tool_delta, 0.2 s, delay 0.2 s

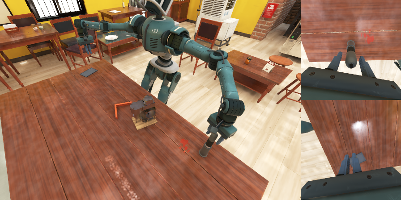R -495 489 1057, 1 100 -1, -75 0 -66, 10. L 310 582 343, -2 100 -2, -45 1 89, 52. Base. Camera 766, 0 70 72, 100 -1 0

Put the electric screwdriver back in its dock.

R500500500 L501500433500500500500 B500500500
